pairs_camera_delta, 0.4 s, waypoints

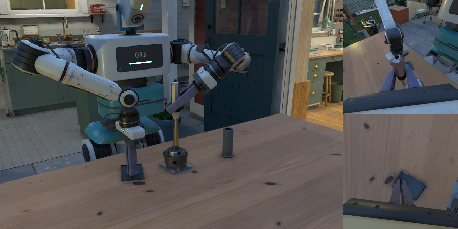R -135 191 1106, 2 95 30, -53 -24 81, 6. L -4 -21 1059, -76 63 17, -4 -30 95, 30. Base. Camera 540, -1 -95 -30

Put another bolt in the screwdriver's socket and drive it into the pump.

R: position x=-13 y=-10 z=+26 rotation rx=-0.2 ry=-8.0 rz=-2.4 grip=-2 | L: position x=+0 y=-1 z=+0 grip=-30 | base forward=+0 left=+0 turn_left=+0.0
